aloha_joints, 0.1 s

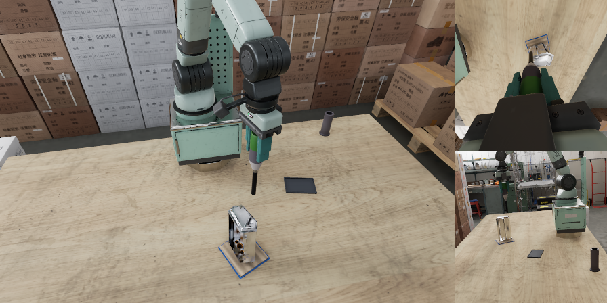R joints -13 16 3 104 -1 60 -91, 420 87 370, 0 0 -100, 95 31 0, 35. Camera 904 -67 800, -75 13 -65, 18 98 -1
[-0.227, 0.279, 0.054, 1.813, -0.017, 1.052, -1.596, 0.38]

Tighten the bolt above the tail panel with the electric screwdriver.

[-0.228, 0.277, 0.054, 1.811, -0.018, 1.055, -1.595, 0.27]
